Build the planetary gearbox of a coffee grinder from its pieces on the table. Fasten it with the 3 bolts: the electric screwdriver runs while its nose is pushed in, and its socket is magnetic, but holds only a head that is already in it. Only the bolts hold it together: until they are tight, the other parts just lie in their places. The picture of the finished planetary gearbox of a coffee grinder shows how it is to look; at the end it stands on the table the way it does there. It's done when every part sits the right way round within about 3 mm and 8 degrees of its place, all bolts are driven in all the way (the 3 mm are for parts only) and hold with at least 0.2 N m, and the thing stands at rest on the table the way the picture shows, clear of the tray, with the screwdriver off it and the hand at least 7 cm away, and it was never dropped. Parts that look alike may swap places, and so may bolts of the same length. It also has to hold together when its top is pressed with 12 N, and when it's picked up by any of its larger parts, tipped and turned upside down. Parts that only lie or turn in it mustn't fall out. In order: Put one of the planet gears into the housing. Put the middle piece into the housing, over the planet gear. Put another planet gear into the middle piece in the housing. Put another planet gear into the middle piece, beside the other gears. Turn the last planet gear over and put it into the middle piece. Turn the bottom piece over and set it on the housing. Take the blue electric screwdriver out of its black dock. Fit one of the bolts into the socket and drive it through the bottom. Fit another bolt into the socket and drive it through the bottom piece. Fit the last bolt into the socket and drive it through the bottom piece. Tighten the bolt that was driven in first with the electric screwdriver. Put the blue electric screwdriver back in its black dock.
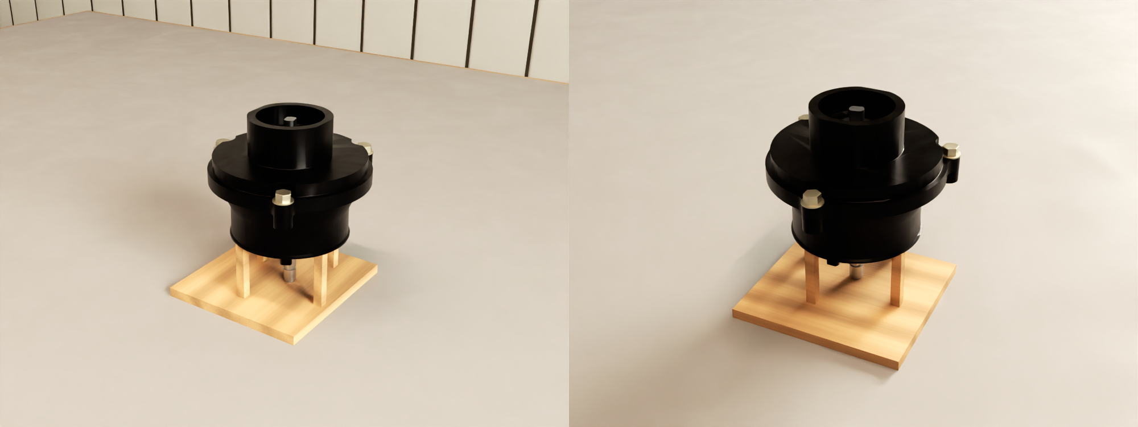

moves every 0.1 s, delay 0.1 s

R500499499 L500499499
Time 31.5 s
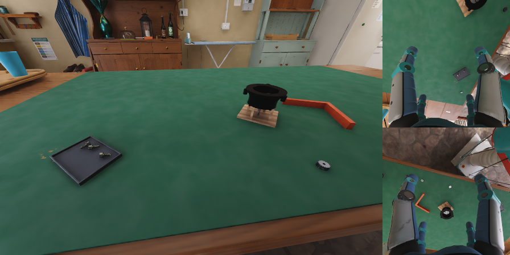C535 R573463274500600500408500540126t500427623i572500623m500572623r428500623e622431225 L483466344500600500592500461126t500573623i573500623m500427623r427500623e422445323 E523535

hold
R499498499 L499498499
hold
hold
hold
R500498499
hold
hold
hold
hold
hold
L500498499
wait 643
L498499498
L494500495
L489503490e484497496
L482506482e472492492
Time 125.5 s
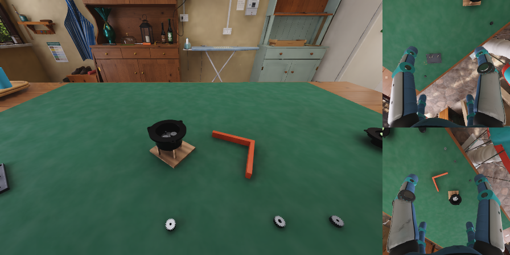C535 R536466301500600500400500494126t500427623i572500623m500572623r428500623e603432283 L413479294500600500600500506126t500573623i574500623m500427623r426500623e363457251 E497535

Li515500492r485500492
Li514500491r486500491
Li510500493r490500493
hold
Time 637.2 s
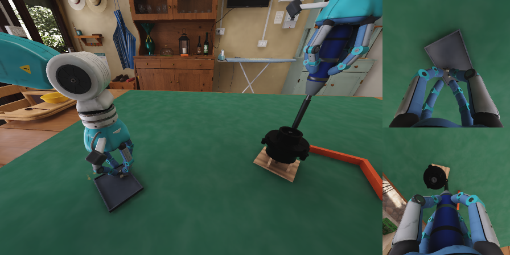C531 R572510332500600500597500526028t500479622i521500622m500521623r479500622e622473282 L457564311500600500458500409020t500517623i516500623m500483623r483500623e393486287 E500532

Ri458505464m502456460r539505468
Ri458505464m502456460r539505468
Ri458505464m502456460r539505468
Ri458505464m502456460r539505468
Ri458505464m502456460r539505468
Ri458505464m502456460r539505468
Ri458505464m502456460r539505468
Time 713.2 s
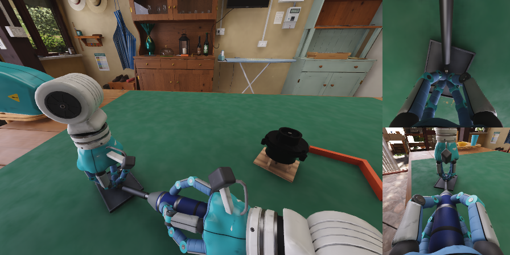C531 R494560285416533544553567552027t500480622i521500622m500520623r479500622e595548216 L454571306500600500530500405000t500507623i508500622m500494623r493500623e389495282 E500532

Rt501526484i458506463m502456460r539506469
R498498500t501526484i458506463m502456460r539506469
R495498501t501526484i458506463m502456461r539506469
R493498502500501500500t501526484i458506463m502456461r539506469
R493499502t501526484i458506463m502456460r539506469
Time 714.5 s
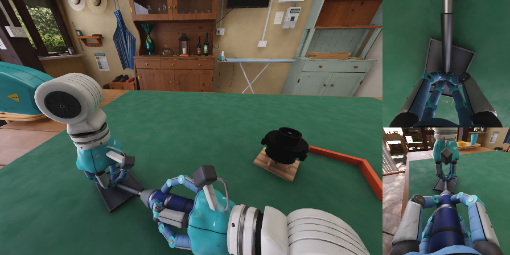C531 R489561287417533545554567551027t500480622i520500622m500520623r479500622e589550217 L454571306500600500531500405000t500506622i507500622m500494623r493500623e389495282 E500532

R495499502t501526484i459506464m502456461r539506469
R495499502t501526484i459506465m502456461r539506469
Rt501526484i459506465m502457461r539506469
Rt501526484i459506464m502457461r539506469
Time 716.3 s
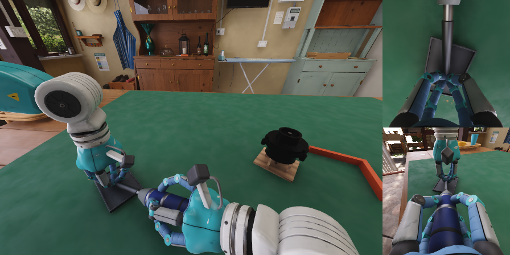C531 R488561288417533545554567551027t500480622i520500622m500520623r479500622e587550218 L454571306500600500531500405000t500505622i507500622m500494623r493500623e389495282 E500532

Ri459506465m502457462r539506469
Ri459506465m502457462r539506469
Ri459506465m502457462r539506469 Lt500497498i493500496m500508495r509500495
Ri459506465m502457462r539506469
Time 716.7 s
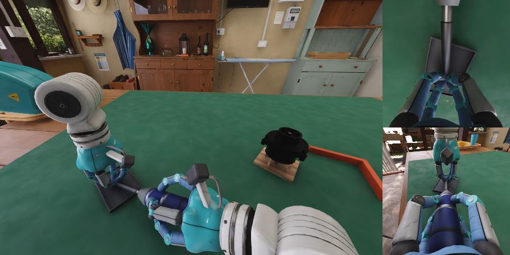C531 R488561288417533545554567551027t500480622i520500622m500520623r479500622e587550218 L454571306500600500531500405000t500505622i507500622m500493623r493500623e389495282 E500532

Ri459506465m502457462r539506469
R498498500i459506465m502457462r539506469
R499498500i459506465m502457462r539506469
R501498499i459506465m502457462r539506469 Lt500497499m500508496
R502497498i459506465m502457462r539506469 Lt500499499i495500497m500506497r506500496
R502497498i459506465m502457461r539506469 Lt500505501i502500500m500498499r498500499
R502497498i459506465m502457461r539506469 Lt500509502i506500501m500493501r494500500
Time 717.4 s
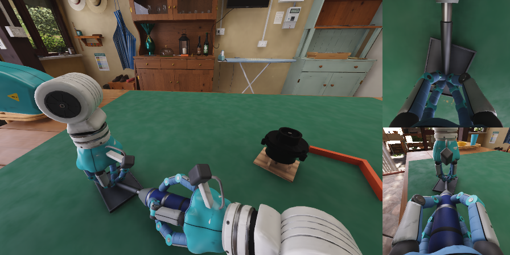C531 R488561288417533545554567551027t500480622i520500622m500520623r479500622e588550217 L454571306500600500530500405000t500505622i507500622m500493623r493500623e389495282 E500532

Ri459506465m502457461r539506469 Li506500501m500493500r494500500
Ri459506465m502457462r539506469 Lt500506501i506500501
Ri459506465m502457462r539506469 Li505500501
Ri459506465m502457461r539506469 Lt500503500i505500501
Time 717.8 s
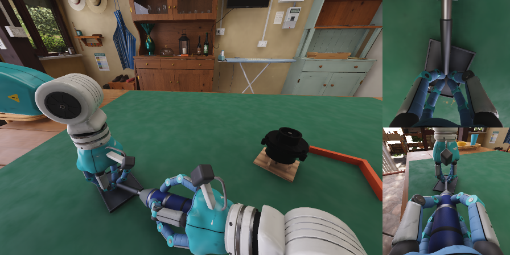C531 R489561287417533545554567551027t500480622i520500622m500520623r479500622e589550217 L454571306500600500530500405012t500512623i512500623m500487623r487500623e389495282 E500532

Ri459506465m502456461r539506469 Lt500506501i506500501m500497501r496500501
R500497499i459506465m502457461r539506469 Li506500501r495500501
R501497498i459506465m502457461r539506468 L500498499t500505500i506500500m500498500
R504495497i459506465m502457461r539506469 L500496500t500503500i504500500r496500500
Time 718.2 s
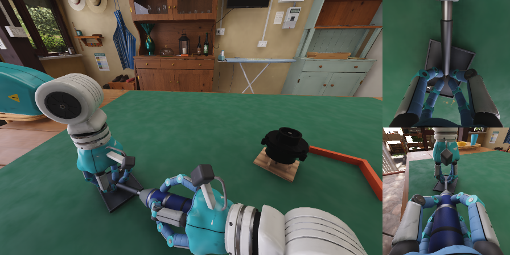C531 R489561287417533545554567551027t500480622i520500622m500520623r479500622e589550217 L454571306500600500530500405019t500517623i517500623m500485623r485500623e389495282 E500532

R506493496i459506465m502457461r539506468 L499494500t500501500i501500500m500499500
R506493497i459506465m502457461r539506468 L500491500t500498500i498500500r499500500
R504495498i459506465m502457461r539506468 L500490499t500497500i497500500r501500500
R502497499i459506465m502457461r539506468 L500493499
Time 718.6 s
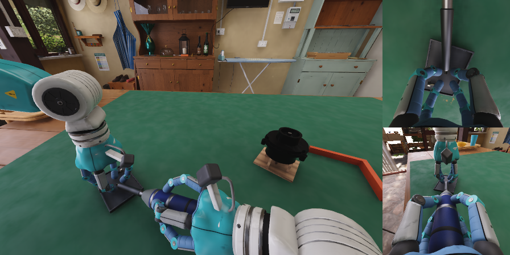C531 R491559286417533545554567551027t500480622i520500622m500520623r479500622e590550216 L454570306500600500530500405022t500519623i520500623m500484623r482500623e389494282 E500532

R501497499i459506465m502457461r539506468 L500496500
Ri459506465m502457461r539506468 L500498500r501500500
Ri459506465m502457461r539506468
Ri459506465m502457461r539506468
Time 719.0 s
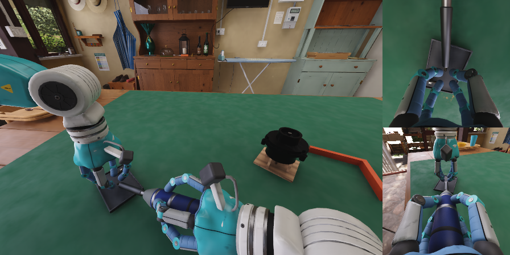C531 R492559286417533545554567551027t500480622i520500622m500520623r479500622e591549215 L454568306500600500530500405020t500517623i517500623m500483623r483500623e389493283 E500532

Ri459506465m502457461r539506468
Ri459506465m502457461r539506468
Ri459506465m502457461r539506468
Ri459506465m502457461r539506468
Ri459506465m502457461r539506468
Ri459506465m502457461r539506468
Ri459506465m502457461r539506468
Ri459506465m502457461r539506468
Ri459506465m502457461r539506468
Ri459506465m502457461r539506468
Ri459506465m502457461r539506468
Ri459506465m502457461r539506468
Ri459506465m502457461r540506468
Ri459506465m502457461r540506468
Ri459506465m502457461r540506468
Ri459506465m502457461r540506468
Ri459506465m502457461r540506468
Ri459506465m502457461r540506468
Ri459506465m502457461r540506468
Ri459506465m502457461r540506468
Ri459506465m502457461r540506468
Ri459506465m502457461r540506468
Ri459506465m502457461r540506468
Ri459506465m502457461r540506468
Ri459506465m502457461r540506468
Ri459506465m502457461r540506468
Ri459506465m502457461r540506468
Ri459506465m502457461r540506468
Ri459506465m502457461r540506468
Ri459506465m502457461r540506468
Ri459506465m502457461r540506468
Ri459506465m502457461r540506468
Ri459506465m502457461r540506468
Ri459506465m502457461r540506468
Ri459506465m502457461r540506468
Ri459506465m502457461r540506468
Ri459506465m502457461r540506468
Ri459506465m502457461r540506468
Ri459506465m502457461r540506468
Ri459506465m502457461r540506468
Ri459506465m502457461r540506468
Ri459506465m502457461r540506468
Ri459506465m502457461r540506468
Ri459506465m502457461r540506468
Ri459506465m502457461r540506468
Ri459506465m502457461r540506468
Ri459506465m502457461r540506468
Ri459506465m502457461r540506468
Ri459506465m502457461r540506468
Ri459506465m502457461r540506468
Ri459506465m502457461r540506468
Ri459506465m502457461r540506468
Ri459506465m501457461r540506468
Ri459506465m501457461r540506467
Ri459506465m501457461r540506467
Ri459506465m501457461r540506467
Ri459506465m501457461r540506467
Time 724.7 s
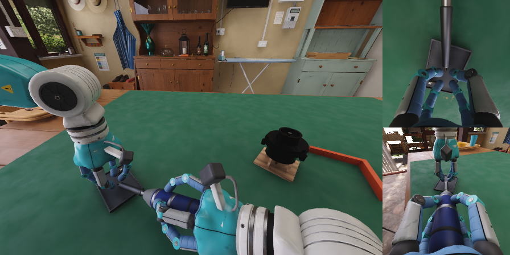C531 R492559286417533545554567551027t500480622i521500622m500520623r479500622e591549215 L454568306500600500530500405020t500517623i517500623m500483623r483500623e389493282 E500532

Ri459506465m501457461r540506467
Ri459506465m501457461r540506467
Ri459506465m501457461r540506467
Ri459506465m501457461r540506467
Ri459506465m501457461r540506467
Ri459506465m501457461r540506467
Ri459506465m501457461r540506467
Ri459506465m501457461r540506467
Ri459506465m501457461r540506467
Ri459506465m501457461r540506467
Ri459506465m501457461r540506467
Ri459506465m501457461r540506467
Ri459506465m501457461r540506467
Ri459506465m501457461r540506467
Ri459506465m501457461r540506467
Ri459506465m501457461r540506467
Ri459506465m501457461r540506467
Ri459506465m501457461r540506467
Ri459506465m501457461r540506467
Ri459506465m501457461r540506467
Ri459506465m501457461r540506467
Ri459506465m501457461r540506467
Ri459506465m501457461r540506467
Ri459506465m501457461r540506467
Ri459506465m501457461r540506467
Ri459506465m501457461r540506467
Ri459506465m501457461r540506467
Ri459506465m501457461r540506467
Ri459506465m501457461r540506467
Ri459506465m501457461r540506467
Ri459506465m501457461r540506467
Ri459506465m501457461r540506467
Ri459506465m501457461r540506467
Ri459506465m501457461r540506467
R502497498i459506465m501457461r540506467 L500497499
R505494497i459506465m501457461r540506467 L500496499
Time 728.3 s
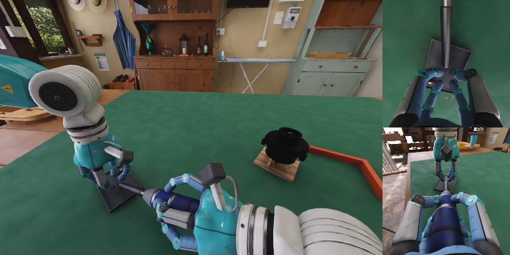C531 R492559286417533545554567551027t500480622i521500622m500520623r479500622e591549215 L454568306500600500530500405020t500517623i517500623m500483623r483500623e389493283 E500532

R510490494i459506465m501457461r540506467 L500493499
R515485492i459506465m501457461r540506467 L499490499
R518481496498500499500i459506465m501457461r540506467 L499489499
R519478506495501497500i459506465m501457461r540506467 L501491499
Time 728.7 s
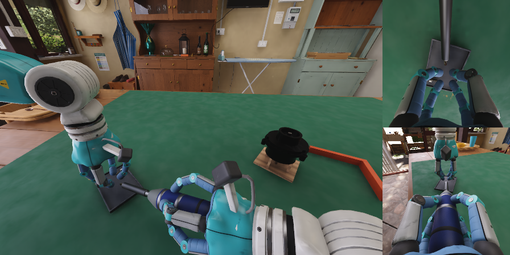C531 R496556284417533545554567551027t500480622i520500622m500520623r479500622e595548213 L454566305500600500530500405020t500517623i517500623m500483623r483500623e388492283 E500532

R518477518492502495500i459506465m501457461r540506467 L501494500
R515475530489503493500i459506465m501457461r540506467 L501496501
R513474536487504491500i459506465m501457461r540506467
R513474539485505490500i459506465m501457461r540506467
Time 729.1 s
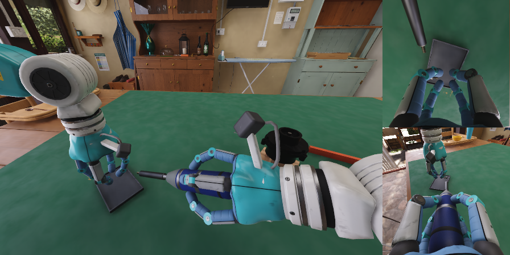C531 R503548289420542543559568544027t500480622i520500622m500520623r479500622e595548222 L454564305500600500530500405020t500517623i517500623m500483623r483500623e388491283 E500532

R514475540485506490500i459506466m501457461r540506467 L500498500500498500500
R515475540485506489500i459506466m501457461r540506467 L500498501500494500500
R516474538484507488500i459506466m501456461r540506467e486477561 L500498503500488500500
R519472535484508488500i459506465m501456460r540506467 L500498506500481500500
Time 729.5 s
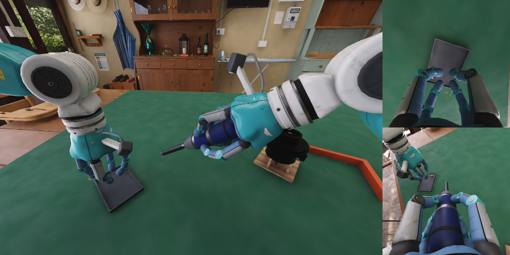C531 R510537309433565536574564520027t500480622i521500622m500520623r479500622e590543249 L454564306500600500534500406020t500517623i517500623m500483623r483500623e388491283 E500532

R522471530485509487500i459506465m501456460r540506467e498464554 L499498507500475500500
R525471525485510486500i459506466m501457461r540506467e513452553 L500497508500471500500
R528471521485510485500i459506466m501457461r540506467e521444548 L500496508500469500500
R530471517486511485500i459506465m501456460r540506467e523441540 L500496508500468500500
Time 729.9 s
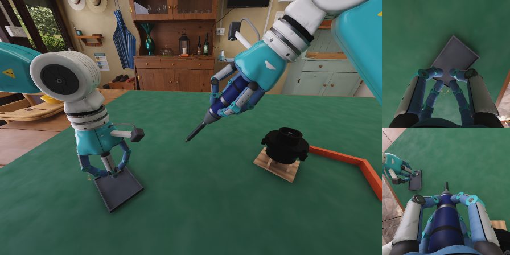C531 R520526322452584525586550495027t500480622i521500622m500520623r479500622e589526274 L454563309500600500565500424020t500517623i517500623m500483623r483500623e389493283 E500532

R531471511487511485500i459506466m501456460r540506467e522441532 L500497508500470501500
R533471505487511484500i459506466m501456460r540506467e521442524 L500499507501474501500
R534472501488512484500i459506466m501457461r540506467e519445516 L500501505501481500500
R534475498489512485500i459506466m501457461r540506467e517450510 L500503503500488500500
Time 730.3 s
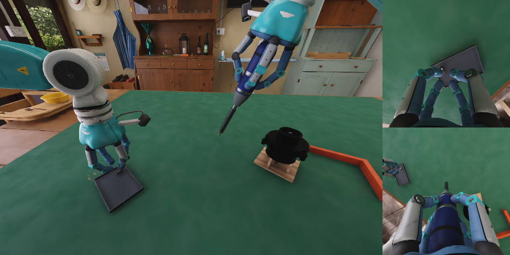C531 R535515328478597512593525472027t500480622i521500622m500520623r479500622e599500288 L454563313500600500592500460020t500517623i517500623m500483623r483500623e390495283 E500532

R530482496491509487500i459506465m501456460r540506467e515461504 L500503501500494500500
R524493495494506490500i459506466m501456460r540506467e512474500
R515501496497504494500i459506466m501456460r540506467e510485498
R506504497i459506465m501457460r540506467
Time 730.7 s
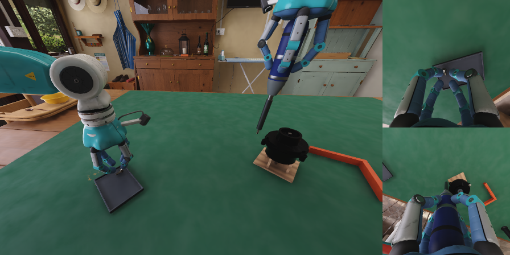C532 R547508324498600500590502456027t500480622i521500622m500520623r479500622e604483288 L453564312500600500596500471020t500517623i517500623m500483623r483500623e389496281 E500532

R501503498500500499500i459506465m501456460r540506467e503497499 L500498499
Ri459506465m501456460r540506467
R500497499500500500500i459506466m501456460r540506467
Ri459506466m501457461r540506467
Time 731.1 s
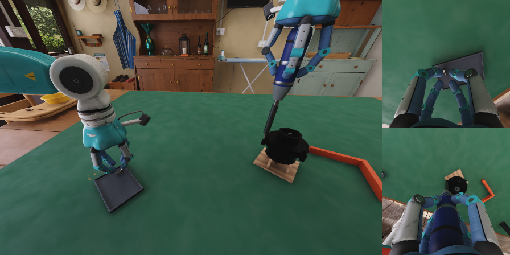C532 R549511323501600499589499454027t500480622i521500622m500520623r479500622e606481287 L453564312500600500596500471020t500517623i517500623m500483623r483500623e389496281 E500532

Ri459506466m501457461r540506467
Ri459506466m501456460r540506467
Ri459506466m501456460r540506467
Ri459506466m501456460r540506467
Ri459506466m501457461r540506467
Ri459506466m501457461r540506467
Ri459506466m501456460r540506467
Ri459506466m501456460r540506467
Ri459506466m501456460r540506467
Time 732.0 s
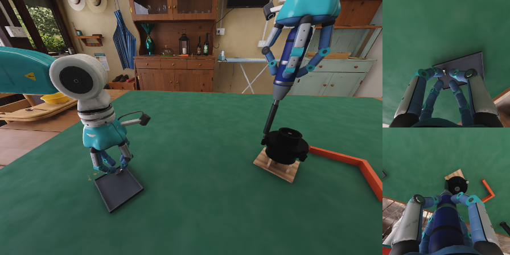C532 R549510324500600499589499455027t500480622i521500622m500520623r479500622e606481287 L453564312500600500596500471020t500517623i517500623m500483623r483500623e389496281 E500532

Ri459506466m501457461r540506467
Ri459506466m501457461r540506467
Ri459506466m501456460r540506467
Ri459506466m501456460r540506467
Ri459506466m501456460r540506467
Ri459506466r540506467
Ri459506466r540506467
Ri459506466r540506467
Ri459506466r540506467
Ri459506466r540506467
Ri459506466r540506467
Ri459506466r540506467
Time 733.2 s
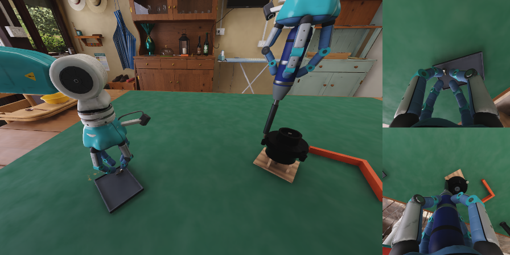C532 R549510324500600499589499455027t500480622i521500622m500520623r479500622e606481287 L453564312500600500596500471020t500517623i517500623m500483623r483500623e389496281 E500532

Ri459506466r540506467
Ri459506466r540506467
Ri459506466r540506467
Ri459506466r540506467
Ri459506466r540506467
Ri459506466r540506467
Ri459506466r540506467
Ri459506466r540506467
Ri459506466r540506467
Ri459506466r540506467
Ri459506465m501457460r540506466
Ri459506465m501457460r540506466
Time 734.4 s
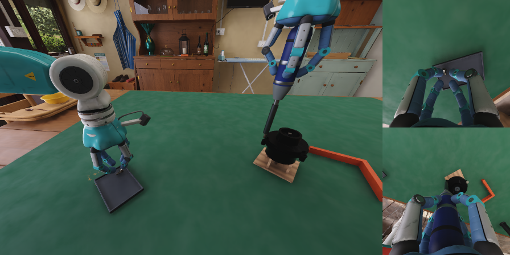C532 R549510324500600499589499455027t500480622i521500622m500520623r479500622e606481287 L453564312500600500596500471020t500517623i517500623m500483623r483500623e389496281 E500532

Ri459506465m501457460r540506466
Ri459506465m501456460r540506466
Ri459506465m501456460r540506466
Ri459506466r540506467
Ri459506466m501457461r540506467
Ri459506466r540506467
Ri459506465m501456460r540506466
Ri459506466m501456460r540506467
Ri459506465m501456460r540506466
Ri459506466r540506467
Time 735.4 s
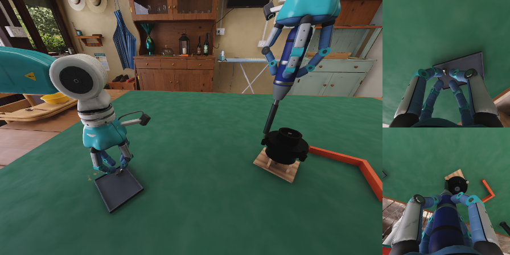C532 R549510324500600499589499455027t500480622i521500622m500520623r479500622e606481287 L453564312500600500596500471020t500517623i517500623m500483623r483500623e389496281 E500532

Ri459506466r540506467
Ri459506466r540506467
Ri459506465m501457460r540506466
Ri459506465m501457460r540506466
Ri459506465m501457460r540506466
R500498499i459506465m501456460r540506466e502496500
R501499500500501500500i459506465m501456460r540506466
Ri459506465r540506466
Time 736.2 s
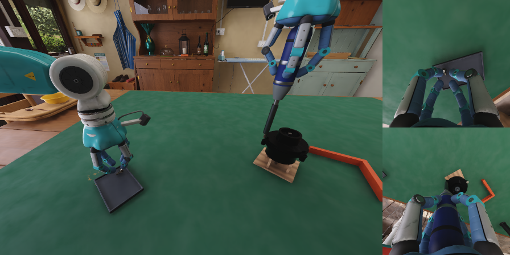C532 R549511324500600499589499455027t500480622i521500622m500520623r479500622e606481287 L453564312500600500596500471020t500517623i517500623m500483623r483500623e389496281 E500532

Ri459506466r540506467
Ri459506466m501457461r540506467
Ri459506466r540506467
Ri459506465m501456460r540506466
Ri459506466m501456460r540506467
Ri459506465m501456460r540506466
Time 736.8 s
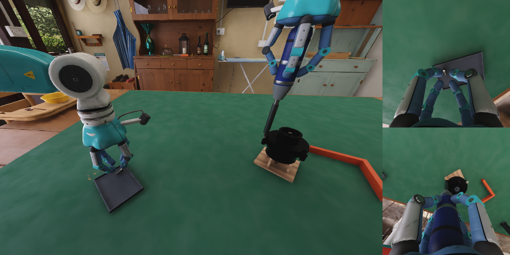C531 R550511326500600499589499454027t500480622i521500622m500520623r479500622e608480290 L454564314500600500596500471020t500517623i517500623m500483623r483500623e391496283 E500532

Ri459506465r540506466
Ri459506466r540506467
Ri459506466r540506467
Ri459506466r540506467
Ri459506465r540506466
Ri459506465r540506466
Ri459506465r540506466
Ri459506466r540506467
Ri459506466r540506467
Rt500527483i459506465r540506466
Ri459506465r540506466
Ri459506466m501457461r540506467
Ri459506466r540506466
Ri459506465r540506466
Ri459506466m501456460r540506466
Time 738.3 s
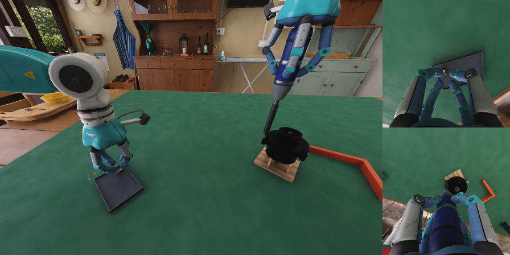C531 R550511326500600499589499454027t500480622i521500622m500520623r479500622e608481290 L454564314500600500596500471020t500517623i517500623m500483623r483500623e391496283 E500532

Ri459506466r540506466
Ri459506465r540506466
Ri459506466m501457461r540506466
Ri459506466r540506466
Ri459506466r540506466
Ri459506466m501456460r540506466
Ri459506466r540506466
Ri459506465r540506466
Ri459506466m501457461r540506466
Ri459506466r540506466
Ri459506466r540506466
Ri459506466m501456460r540506466
Ri459506466r540506466
Ri459506466r540506466
Ri459506466m501457461r540506466
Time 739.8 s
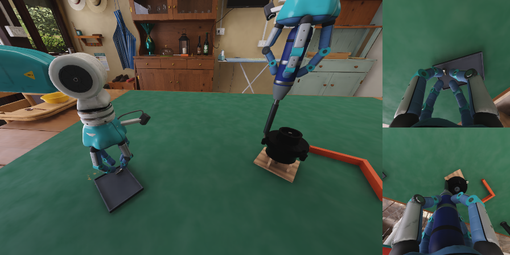C531 R550511326500600499589499454027t500480622i521500622m500520623r479500622e608481290 L454564314500600500596500471020t500517623i517500623m500483623r483500623e391496283 E500532

Ri459506466r540506466
Ri459506466r540506466
Ri459506466m500456460r540506466
Ri459506466r540506466
Ri459506466r540506466
Ri459506466m500457461r540506466
Ri459506466r540506466
Ri459506466r540506466
Ri459506466m500456460r540506466
Ri459506466r540506466
Ri459506466r540506466
Ri459506466m500457461r540506466
Ri459506466r540506466
Ri460506466r540506466
Ri460506466m500456460r540506466
Ri460506466r540506466
Ri460506466r540506466
Ri460506466m500457461r540506466
Ri460506466r540506466
Ri460506466r541506466
Ri460506466m500456460r541506466
Ri460506466r541506466
Ri460506466r541506466
R501498499500500499500i460506466m500457461r541506466e502494500
R501499499i460506466r541506466
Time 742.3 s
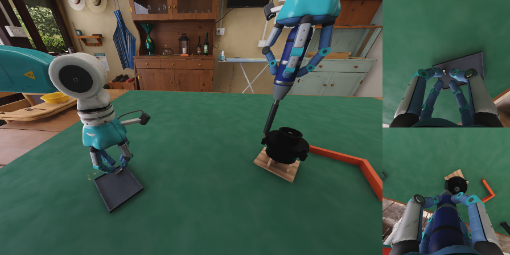C531 R550511326500600499589499454027t500480622i521500622m500520623r479500622e608481290 L454564314500600500596500471020t500517623i517500623m500483623r483500623e391496283 E500532

R501500499i460506466r541506466e503493499
R500500499i460506466m500456460r541506466
R500500499i460506466r541506466e503493499
R500502498i460506466r541506466
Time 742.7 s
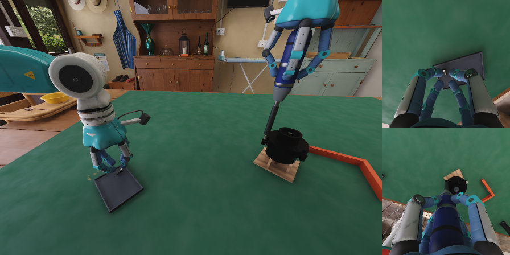C531 R551512327501600499589498454027t500480622i521500622m500520623r479500622e609478290 L454564314500600500596500471020t500517623i517500623m500483623r483500623e391496283 E500532

R500497499i460506466m500457461r541506466
R500497499i460506466m500457462r541506466
Ri460506466m500457461r541506466
Ri460506466r541506466
